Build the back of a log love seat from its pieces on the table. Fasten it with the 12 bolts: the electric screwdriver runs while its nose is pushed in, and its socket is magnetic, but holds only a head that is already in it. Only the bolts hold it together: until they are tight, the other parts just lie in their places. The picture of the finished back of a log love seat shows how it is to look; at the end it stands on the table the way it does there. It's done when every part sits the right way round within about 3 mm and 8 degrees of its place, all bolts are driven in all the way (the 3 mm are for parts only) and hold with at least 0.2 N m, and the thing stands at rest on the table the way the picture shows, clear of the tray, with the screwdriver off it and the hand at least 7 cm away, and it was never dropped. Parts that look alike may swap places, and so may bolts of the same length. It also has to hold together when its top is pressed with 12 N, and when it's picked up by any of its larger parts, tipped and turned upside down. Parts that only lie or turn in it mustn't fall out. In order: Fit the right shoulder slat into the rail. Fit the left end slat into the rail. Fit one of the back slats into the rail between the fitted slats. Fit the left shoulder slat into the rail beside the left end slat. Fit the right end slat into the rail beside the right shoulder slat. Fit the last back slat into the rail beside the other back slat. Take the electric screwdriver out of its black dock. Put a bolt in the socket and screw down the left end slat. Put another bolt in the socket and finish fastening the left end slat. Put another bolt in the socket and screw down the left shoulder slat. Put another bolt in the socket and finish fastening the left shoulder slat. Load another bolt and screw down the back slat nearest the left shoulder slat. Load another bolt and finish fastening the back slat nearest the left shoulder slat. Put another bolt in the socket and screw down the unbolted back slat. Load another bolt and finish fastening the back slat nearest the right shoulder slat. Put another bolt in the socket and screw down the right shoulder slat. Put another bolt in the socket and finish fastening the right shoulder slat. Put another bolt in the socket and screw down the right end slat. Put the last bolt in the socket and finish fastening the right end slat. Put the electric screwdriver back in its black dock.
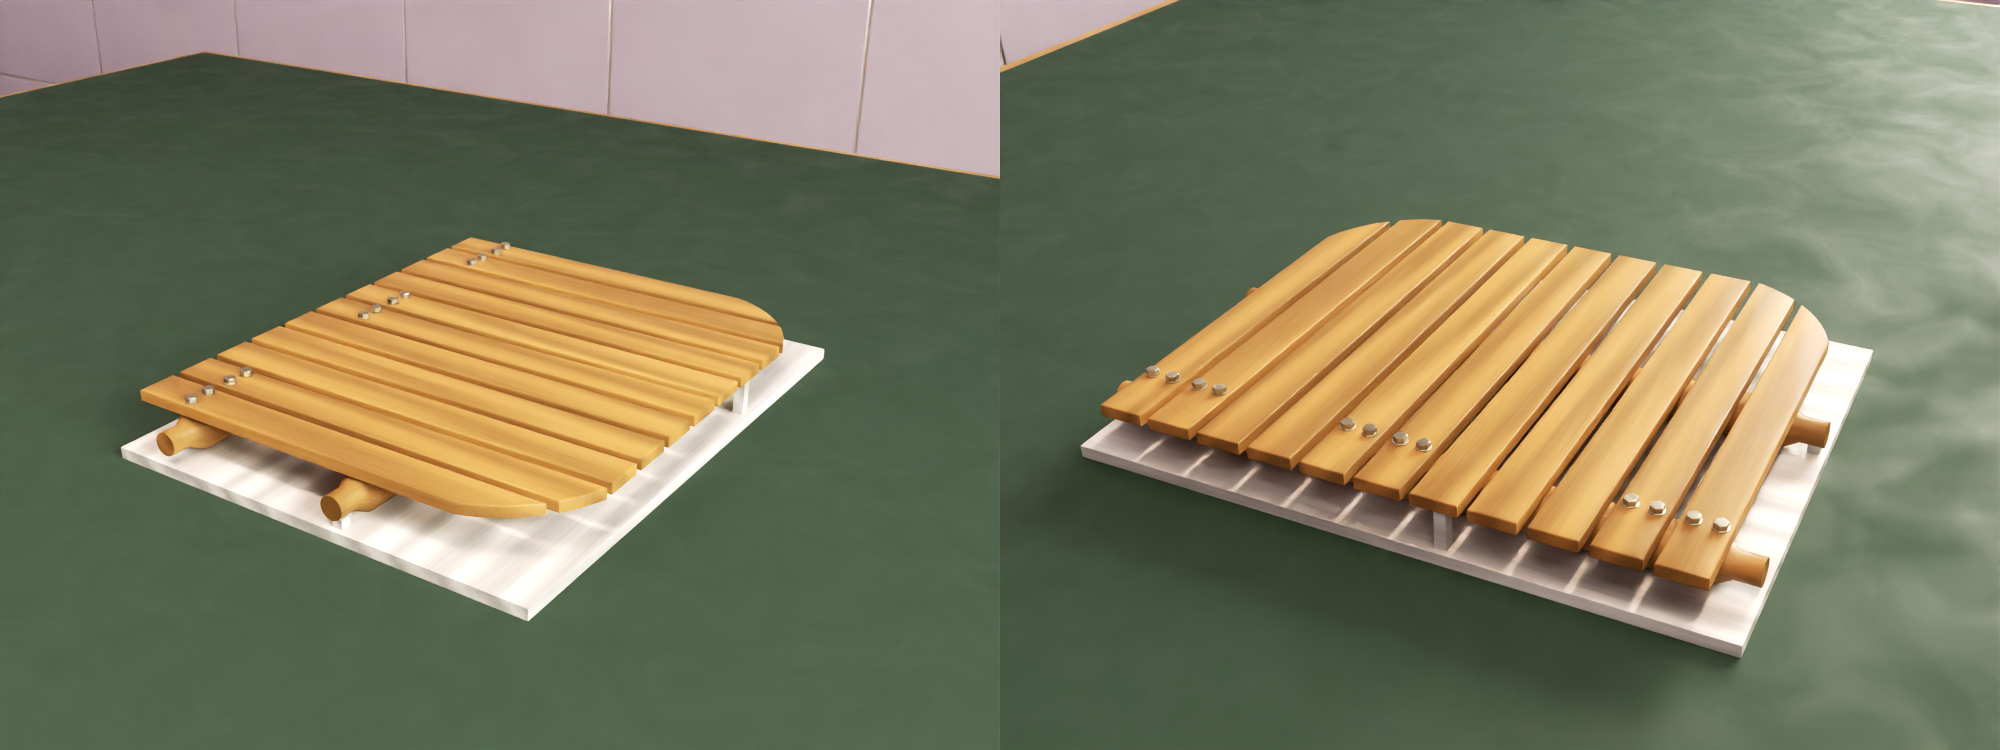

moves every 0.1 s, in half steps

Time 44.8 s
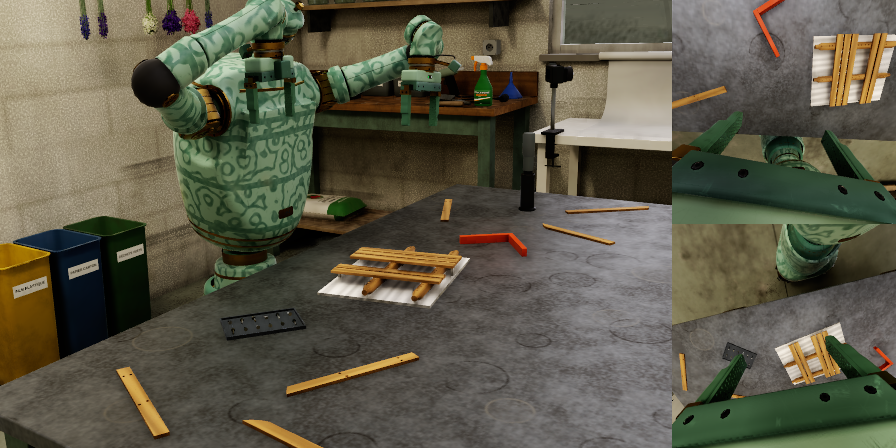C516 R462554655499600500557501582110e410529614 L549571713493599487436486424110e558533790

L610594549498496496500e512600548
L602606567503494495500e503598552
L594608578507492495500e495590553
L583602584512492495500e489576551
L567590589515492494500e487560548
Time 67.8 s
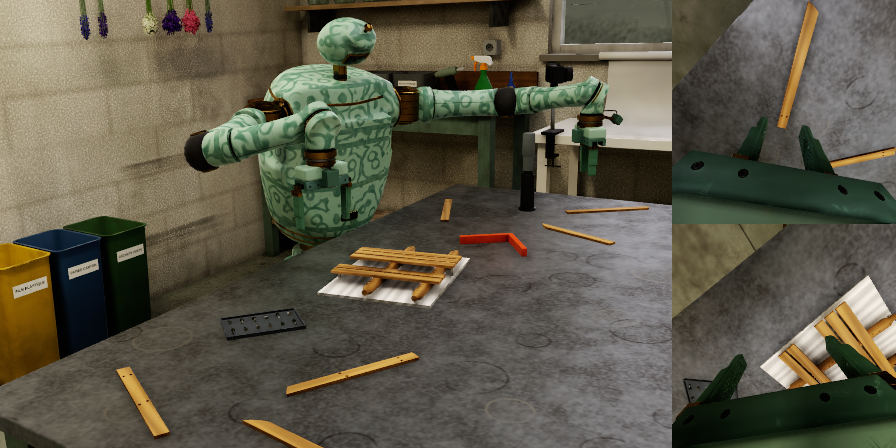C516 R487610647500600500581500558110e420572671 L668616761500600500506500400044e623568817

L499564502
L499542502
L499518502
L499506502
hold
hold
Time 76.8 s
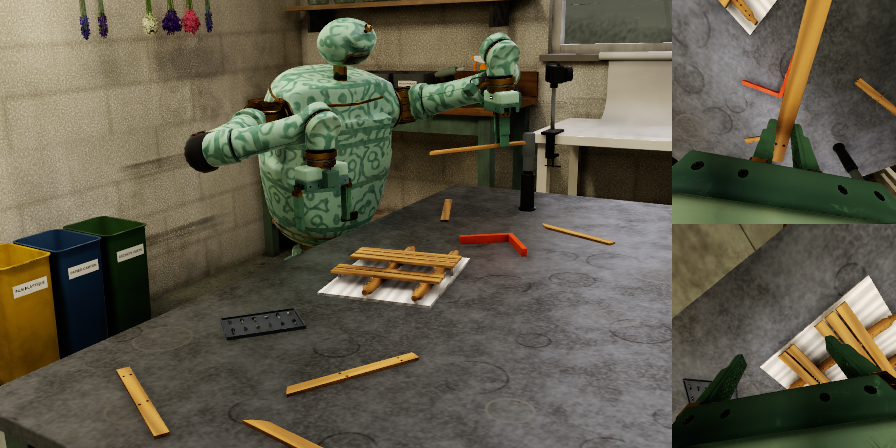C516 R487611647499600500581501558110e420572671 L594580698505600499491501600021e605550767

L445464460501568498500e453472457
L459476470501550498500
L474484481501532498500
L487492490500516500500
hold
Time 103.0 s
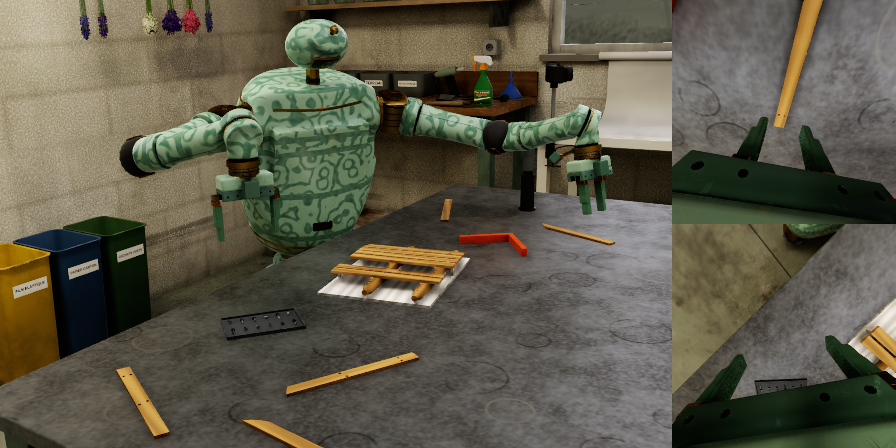C516 R447610628500600500590501544110e386572663 L652623693511598482583501556044e606585762

L500514500500500500493
L500532500
L498546499500502500500
L498552499
L501548498
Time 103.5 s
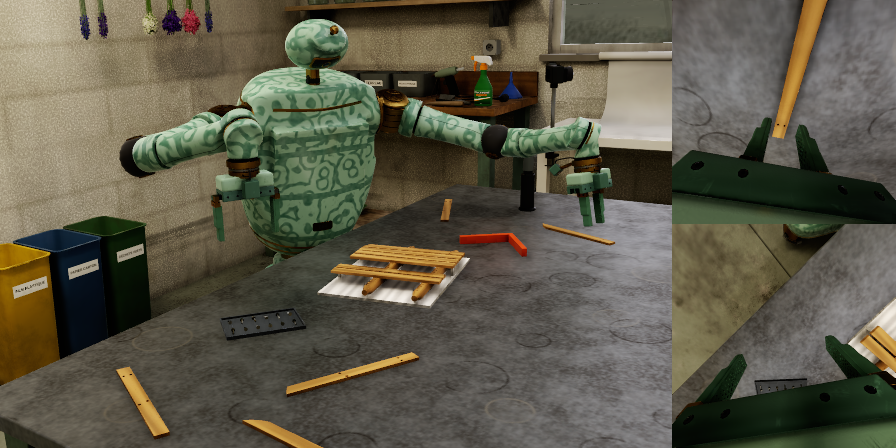C516 R447610628500600500590501544110e386572663 L652632693511598482584501555035e605589762

L501540498
L499530497500500500503
L500522500
L499512502498500499496
L498504499
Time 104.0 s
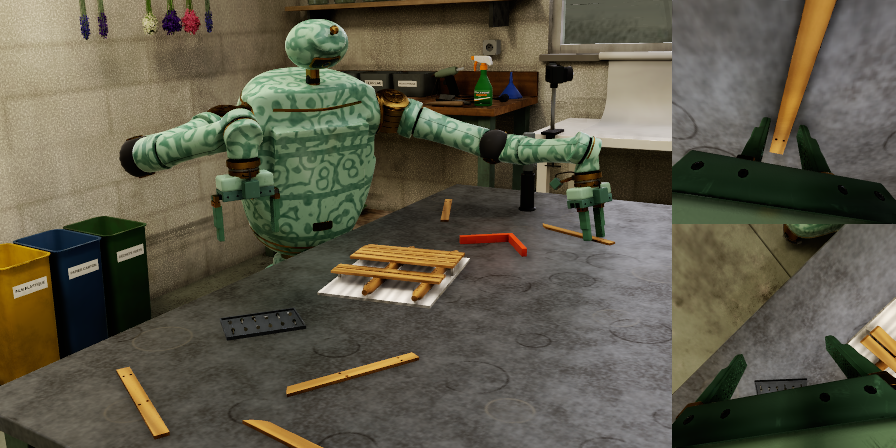C516 R447610628500600500590501544110e386572663 L652640693511598482584501555038e604592762

L500500500
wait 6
L500500500500500500500
hold
hold
L499498502
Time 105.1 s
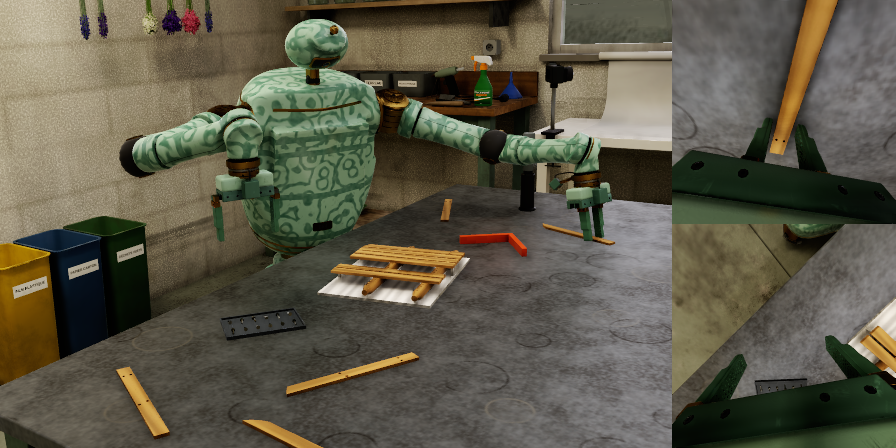C516 R447610628500600500590500544110e386572663 L652640693511598482583500555032e604592762

L499496502500500500485
hold
hold
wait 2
L500498500500500500496
hold
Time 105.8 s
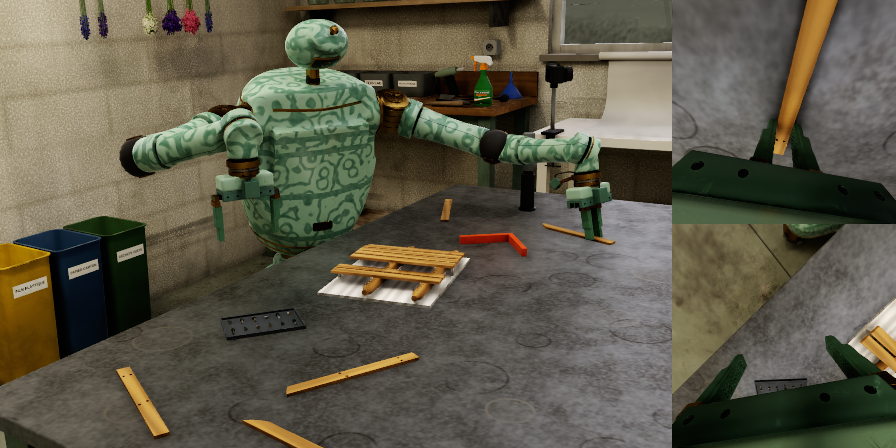C516 R447610628500600500590501544110e386572663 L652640693511598482583500555020e604592762

hold
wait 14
L499490502
L497478501
L494456499
L490438494
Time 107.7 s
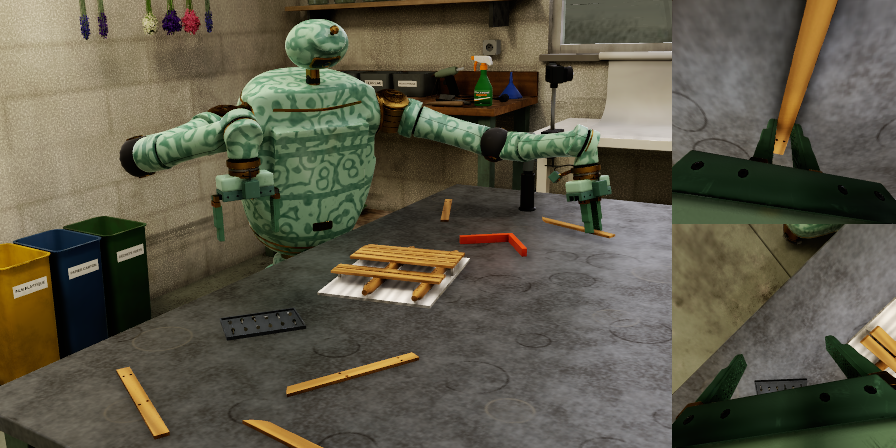C516 R447610628499600500590501544110e386572663 L651634692511598482583500555020e604590762

L473436487500502500500
L451446477
L429464467500504500500
L413478460
L401490455500504500500
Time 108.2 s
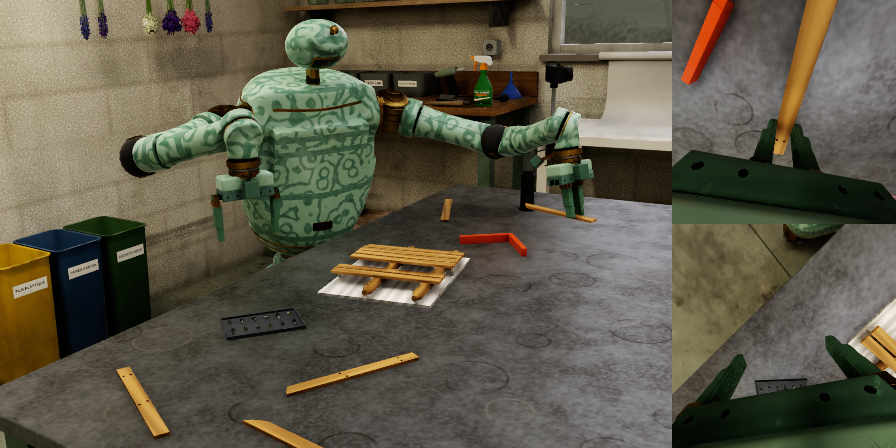C516 R447610628499600500590501544110e386572663 L637624686512598482584500554020e605588761

L398494453499506502500
L396496452
L397494451499504502500
L398494449500504500500
L399496452500506500500
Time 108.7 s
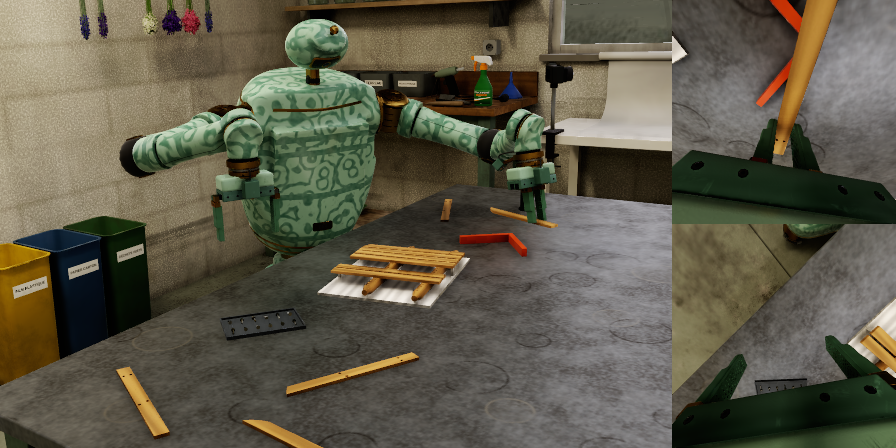C516 R447610628499600500590501544110e386572663 L608622672511598481587500550020e601590753

L401494451
L402494449499504502500
L402494449499504502500
L403494452500506500500
L409494458
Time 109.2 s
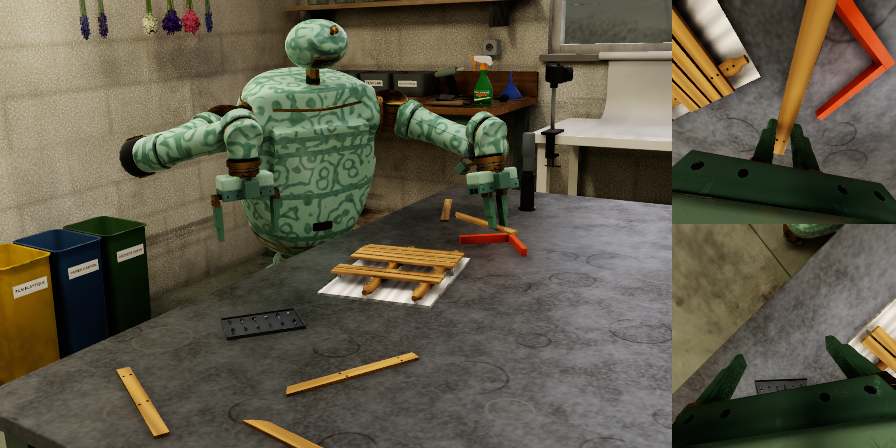C516 R447610628499600500590501544110e386572663 L583621659510598481589500546020e593589739

L421494465498504499500
L442496476
L465494485499502502500
L482496492
hold
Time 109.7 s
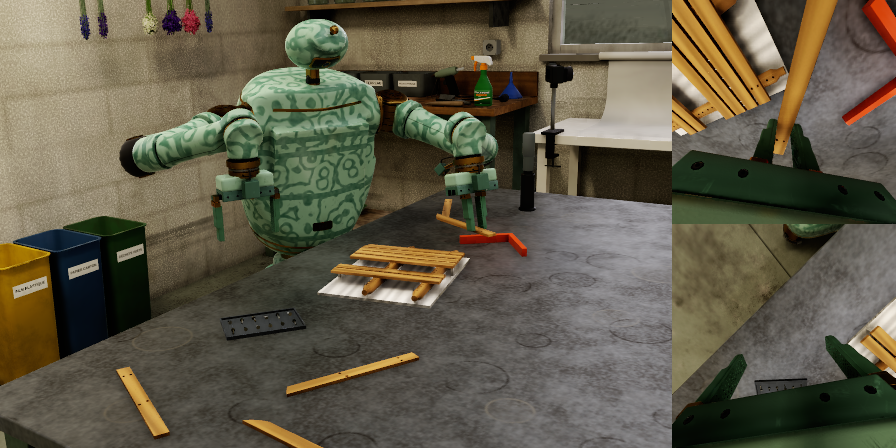C516 R447610628500600500590501544110e386572663 L572620654509598480589501545020e587588731

hold
hold
hold
B500499500
B501495502
L499498502 B502490506
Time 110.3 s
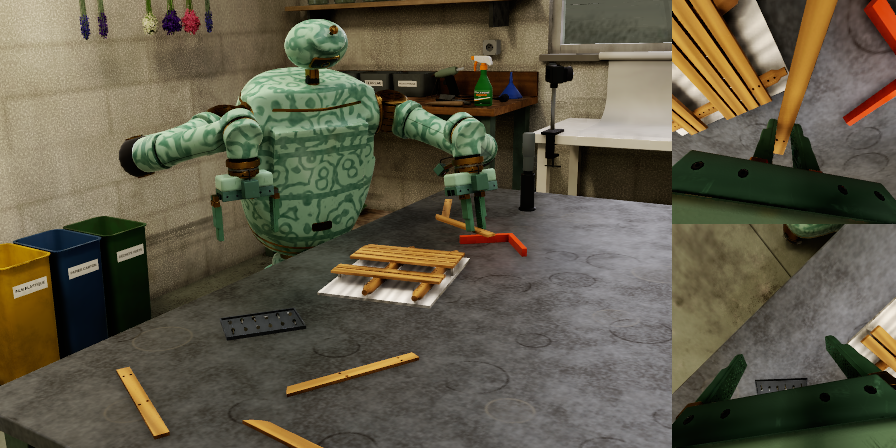C516 R447610627499600500590501544110e385572662 L572620654509597480589501545020e586588731

B503484509
B504477512
B505471516
B506465520
B508459522
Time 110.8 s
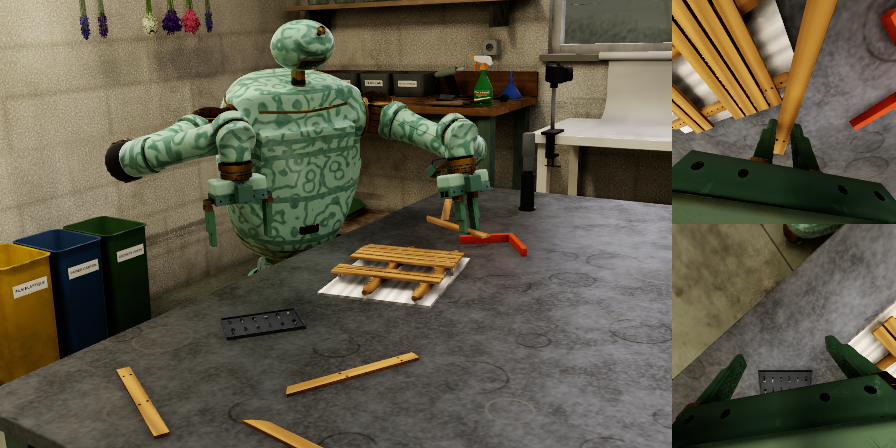C516 R444610618499600500587501549110e381572651 L567620651510597480587501550020e579588729

B509453525
B510449527
B511444531
B512441533
B513436535
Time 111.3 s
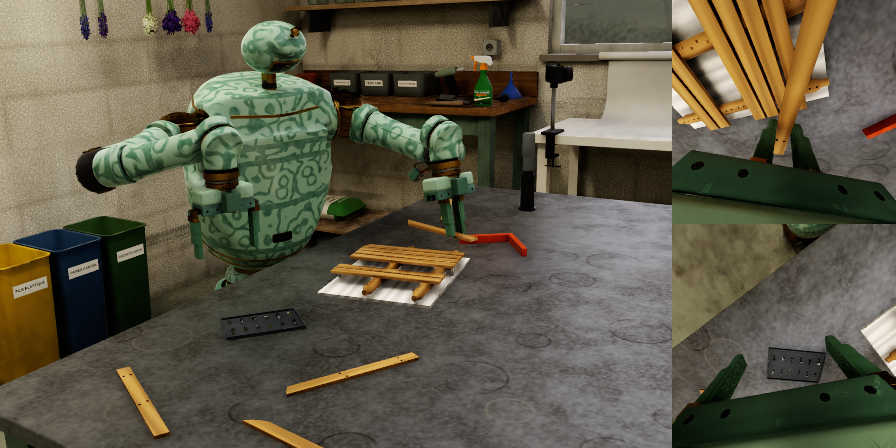C516 R440610599500600500581501558110e374572626 L558620645512597481581501559020e562588724

B513433536
B514430538
B515429538
B515426540
B515425541
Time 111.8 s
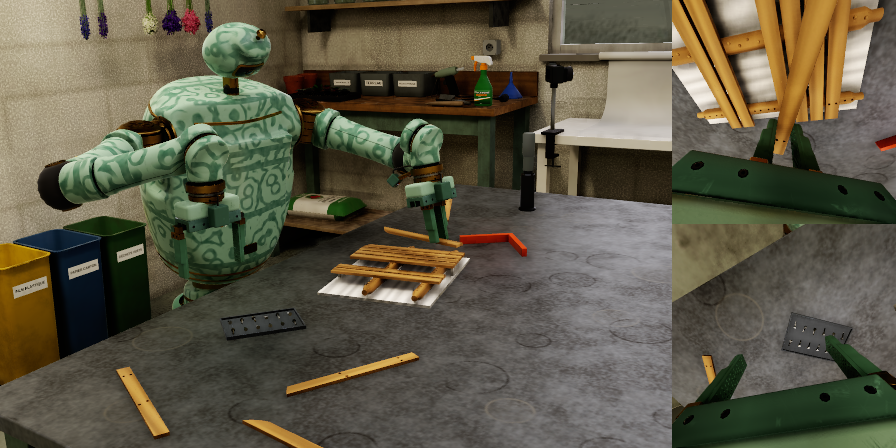C516 R437610575500600500573501568110e368572591 L549620636515598483573501568020e541588714

B515424541
B516424541
B516425541
B515426540
B515428539
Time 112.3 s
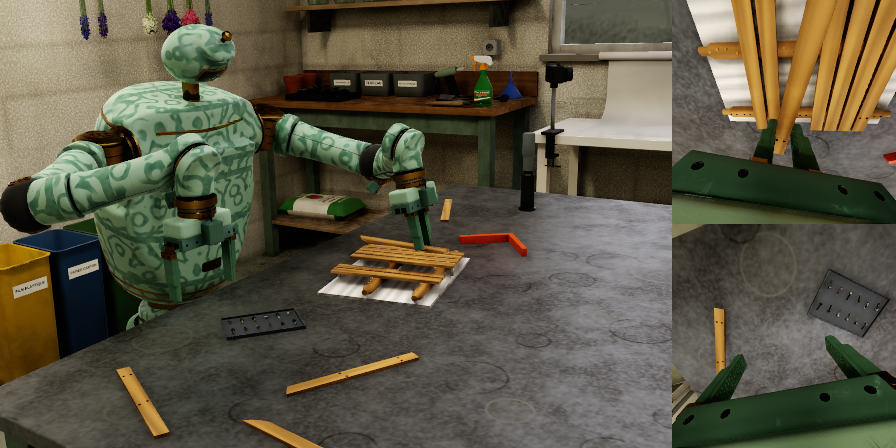C516 R437611545500600500562500579110e367572553 L538620623517598486561501579020e520588701

B514430538
B514432537
B513436535
B512439533
B511443531
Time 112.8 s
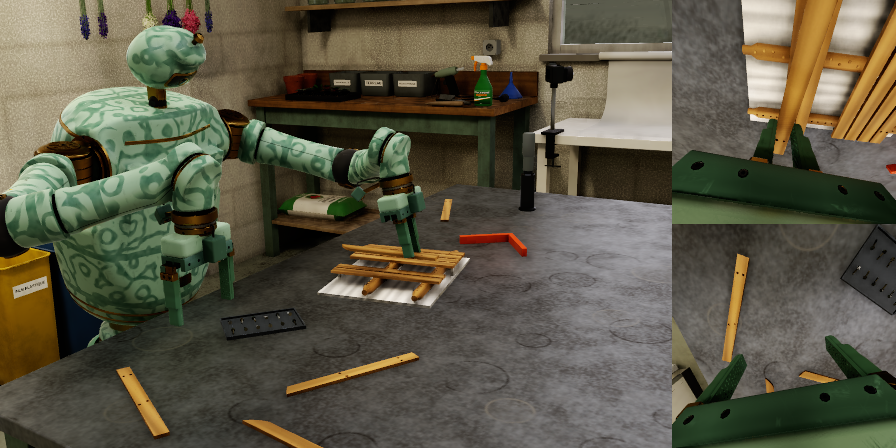C516 R442610522500600500551500586110e370572520 L532620612519598488550501587020e503588686

B510447529
B509452526
B508457523
B507463520
B506469517
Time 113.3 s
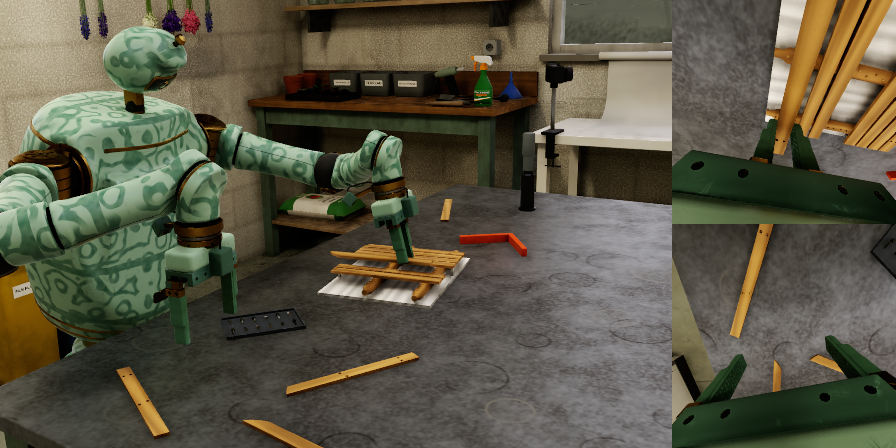C516 R446611507500600500543500590110e376572498 L528620604520598490543501590020e492588675

B505475514
B504480511
B502487507
B501494503
hold
